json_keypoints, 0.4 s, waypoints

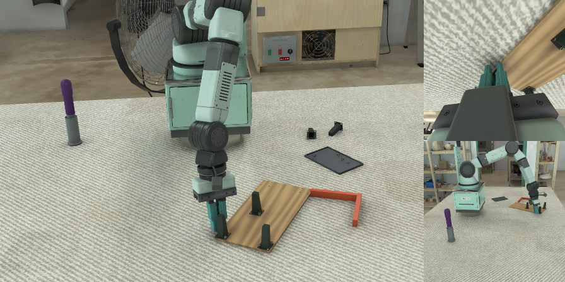R 546 7 22, 20 6 -98, -29 96 0, 11. Camera 1819 -7 840, -91 0 -42, 3 100 -4
{"arm": {"points": [522.1, -1.2, 139.0, 550.6, -8.3, 21.6, 541.7, 21.4, 21.7]}}

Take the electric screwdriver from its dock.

{"arm": {"points": [509.4, -30.2, 215.0, 537.7, -39.0, 97.7, 529.2, -9.2, 97.5]}}
